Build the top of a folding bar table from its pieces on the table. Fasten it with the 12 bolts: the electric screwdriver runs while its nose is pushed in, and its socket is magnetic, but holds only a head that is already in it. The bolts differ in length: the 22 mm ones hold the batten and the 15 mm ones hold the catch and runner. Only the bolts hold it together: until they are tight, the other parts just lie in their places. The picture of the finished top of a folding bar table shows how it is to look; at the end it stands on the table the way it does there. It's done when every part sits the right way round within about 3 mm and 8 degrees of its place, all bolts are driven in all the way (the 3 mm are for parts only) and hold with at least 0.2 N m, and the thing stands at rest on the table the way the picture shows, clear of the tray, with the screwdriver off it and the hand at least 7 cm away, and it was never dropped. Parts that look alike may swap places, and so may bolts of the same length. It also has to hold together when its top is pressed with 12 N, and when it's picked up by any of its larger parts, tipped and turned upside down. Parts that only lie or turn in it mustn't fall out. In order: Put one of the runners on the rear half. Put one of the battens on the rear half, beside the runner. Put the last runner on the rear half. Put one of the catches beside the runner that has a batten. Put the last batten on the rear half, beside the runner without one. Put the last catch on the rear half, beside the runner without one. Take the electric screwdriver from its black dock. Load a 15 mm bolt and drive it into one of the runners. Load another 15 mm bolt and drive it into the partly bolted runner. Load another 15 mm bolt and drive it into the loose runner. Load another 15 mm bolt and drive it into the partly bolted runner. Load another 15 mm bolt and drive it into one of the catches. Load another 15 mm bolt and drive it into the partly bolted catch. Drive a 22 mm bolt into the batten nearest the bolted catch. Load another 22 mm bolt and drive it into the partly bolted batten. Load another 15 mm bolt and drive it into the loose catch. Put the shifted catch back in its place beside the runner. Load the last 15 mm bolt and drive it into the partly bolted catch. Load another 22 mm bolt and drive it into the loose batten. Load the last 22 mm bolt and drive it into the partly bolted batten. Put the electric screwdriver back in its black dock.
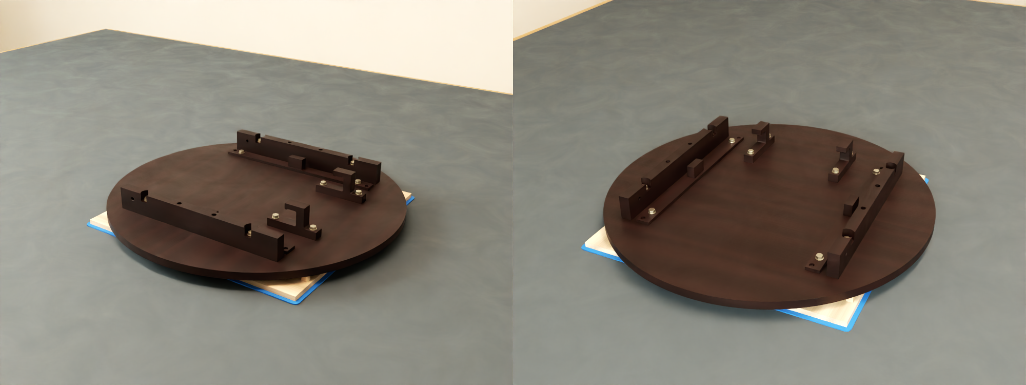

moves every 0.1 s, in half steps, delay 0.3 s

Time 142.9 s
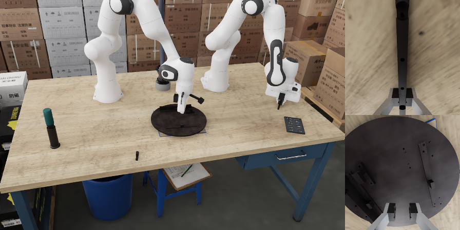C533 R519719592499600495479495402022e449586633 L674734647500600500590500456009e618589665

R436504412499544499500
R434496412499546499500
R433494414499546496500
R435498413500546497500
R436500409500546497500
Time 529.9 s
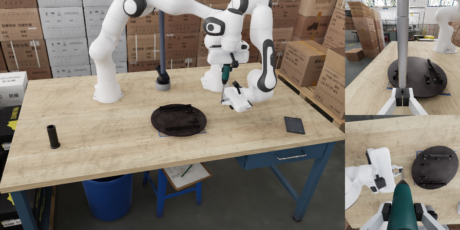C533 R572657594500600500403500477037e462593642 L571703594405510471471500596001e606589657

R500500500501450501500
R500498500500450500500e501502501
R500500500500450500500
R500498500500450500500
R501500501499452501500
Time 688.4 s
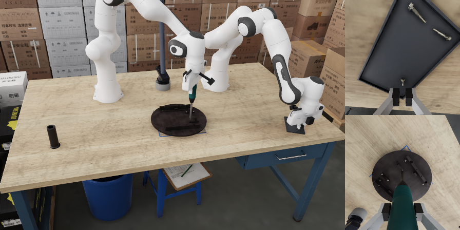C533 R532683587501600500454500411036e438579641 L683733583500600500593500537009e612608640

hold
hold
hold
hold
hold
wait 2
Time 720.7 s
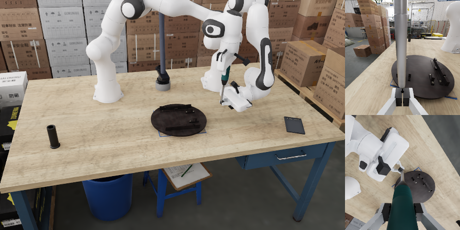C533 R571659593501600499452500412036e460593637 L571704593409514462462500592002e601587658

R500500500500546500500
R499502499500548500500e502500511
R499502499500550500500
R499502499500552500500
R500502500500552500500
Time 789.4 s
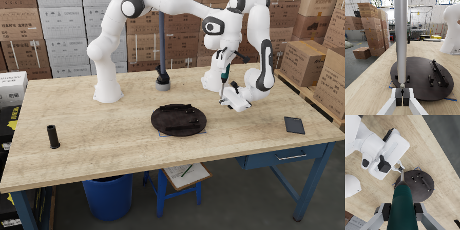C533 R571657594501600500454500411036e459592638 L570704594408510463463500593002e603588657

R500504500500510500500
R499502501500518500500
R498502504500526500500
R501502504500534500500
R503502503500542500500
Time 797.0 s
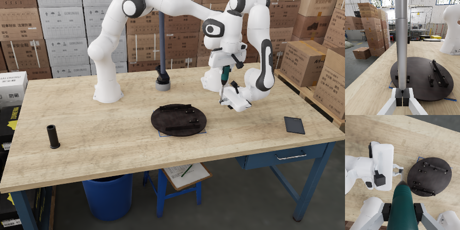C533 R571659594500600499414500448036e461593640 L570703594408510463463500593001e603588658

R500498500500448500500
R500498500500458500500
R500500500500486500500
R500502500500510500500
R500502500500512500500
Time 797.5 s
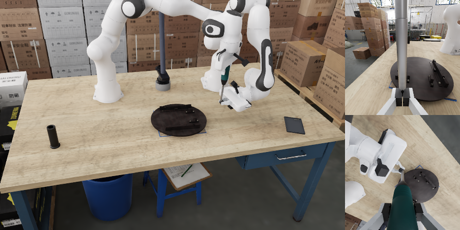C533 R571659594501600500448500415036e460592638 L570703594408510463463500593001e603587658

hold
R500500500500496500500
R500500500500492500500
hold
hold
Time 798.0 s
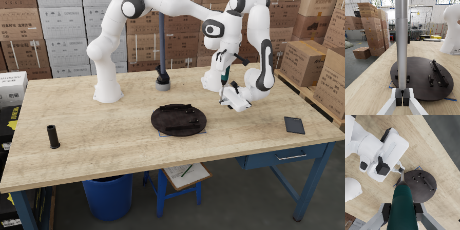C533 R571659594501600500450500413036e460592638 L570703594408510463463500593002e603588658

hold
hold
hold
hold
hold
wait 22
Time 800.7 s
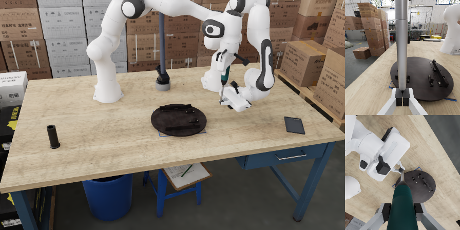C533 R571659594501600500453500412036e460592638 L570703594408510463463500593001e603588658

hold
hold
hold
hold
hold
hold
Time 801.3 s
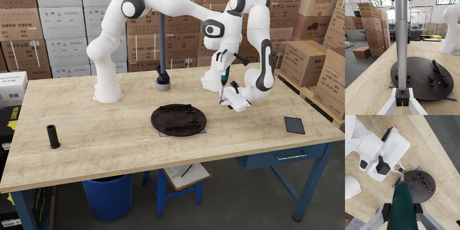C533 R571659594501600500453500412036e460592638 L570703594408510463462500593001e603588658

hold
hold
hold
hold
hold
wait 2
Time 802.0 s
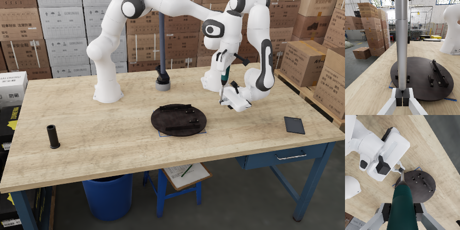C533 R571659594501600500453500412036e460592638 L570703594408510463463500593001e603588658

hold
hold
hold
hold
hold
hold
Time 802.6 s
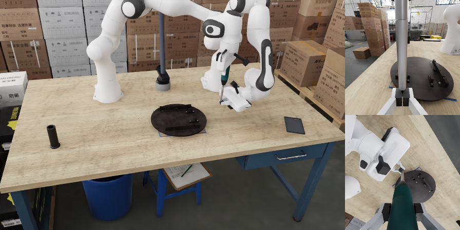C533 R571659594501600500453500412036e460592638 L570703594408510463462500593000e603588658

hold
hold
hold
L500500500500500500510
hold
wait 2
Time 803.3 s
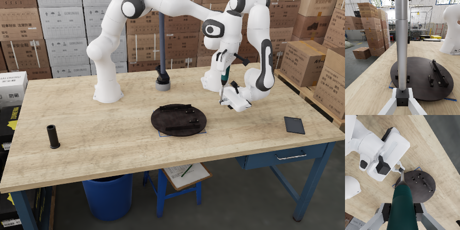C533 R571659594501600500453500412036e460592638 L570703594408510463463500593000e603588658

L501500501
L513500505497500497500
R497498500 L528500509493502496500
R489504494 L548500516481508482500
R475512488 L562500519468514469500
R451520474500498500500 L574500518459518459500
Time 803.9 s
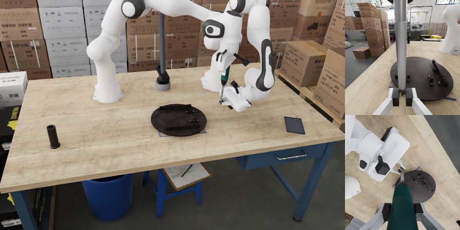C533 R571659594501600500453500412036e460592638 L571703594408511463463501593010e603587658

R432522462 L580502518455524457500
R415520451 L582504517453528456500
R410516448 L579506514453530459500
R408514446 L578508510455532460500
R411518449500500500500 L578510507455534460500
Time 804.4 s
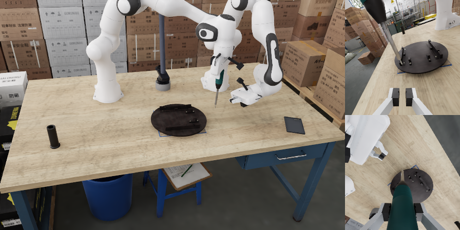C533 R564663590501600499454500411036e454588638 L585704598408523468476531592010e605585663

R429532459 L576508505456536462500
R453546473 L575508507456538465500
R478552488 L572510507457542466500
R493548496 L573512505457544466500
R500532500e516506502 L572510504460544466500
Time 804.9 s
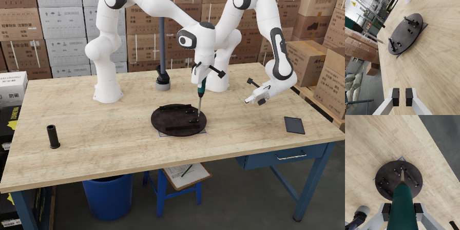C533 R540669576502600500454500411036e442581637 L608705602414547480524571567010e607584666

R499518501 L573510502461546468500
L572508501464548471500
L572508501466550472500
L572506501466552472500
R500500500 L573508502466552472500
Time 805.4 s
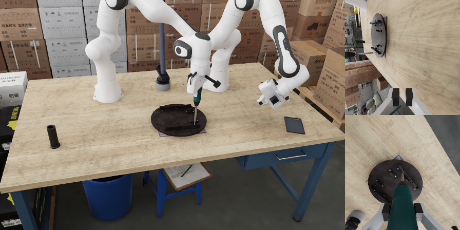C533 R537680574501600500454500411036e444583636 L627708603426566491564574519010e609585666

L571508505467554473500
L569508507470554474500
L571506505473556474500
L572506504474556475500
L572510504475558474500
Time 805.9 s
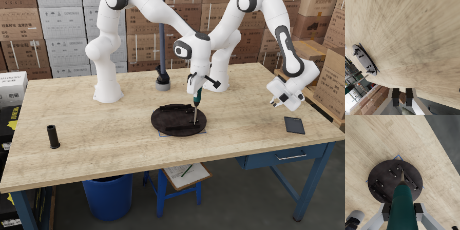C533 R536680574501600500454500411036e445583636 L646710604442581499576554462010e612587665

L573514505478558474500
L575518507480558472500
L575522507481558474500
L573530508483560473500
L570538511485560473500e518520484
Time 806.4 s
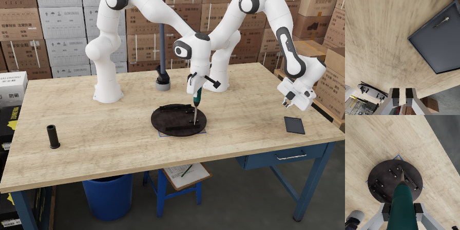C533 R536680574501600500454500411036e445583636 L665712605463593503551524418010e615588664

L558554509487560471500
L542568504490558471500
L525568504492542477500
L510554502495524486500
L501534501497510491500
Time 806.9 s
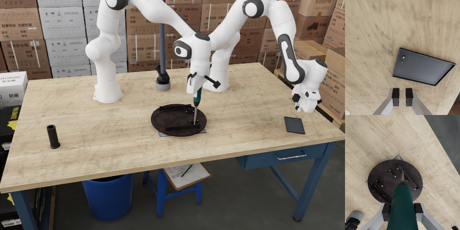C533 R536680574501600499454500411036e445583636 L684720607488599502502502400010e620593661

L497520500
L499508499
L499504501
hold
hold
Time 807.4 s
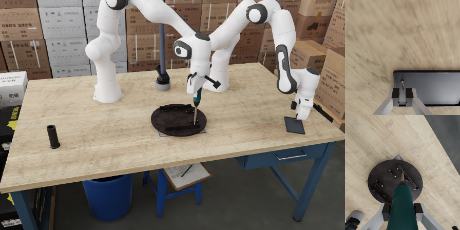C533 R536680574501600500454500411036e445583636 L687732607500600500479500402010e625599657

hold
hold
hold
hold
hold
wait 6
